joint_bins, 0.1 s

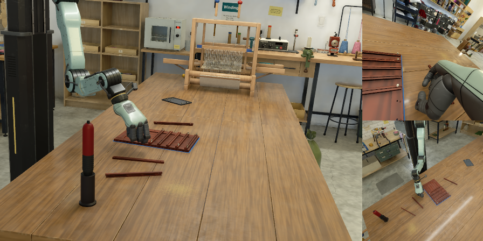R joints 40 17 92 13 -76 -2, 584 -320 33, 6 19 -98, 83 -55 -6, 6, tips 23 38 128, 24 75 130, 8 52 89, -13 48 79. Torso joints 610. Base. Camera 1140 -1741 566, -26 93 -28, 96 29 7

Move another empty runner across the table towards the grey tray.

125 134 121 112 128 149 18 128 128 128 128 128 128 128 128 128 128 128 128 128 128 128 128
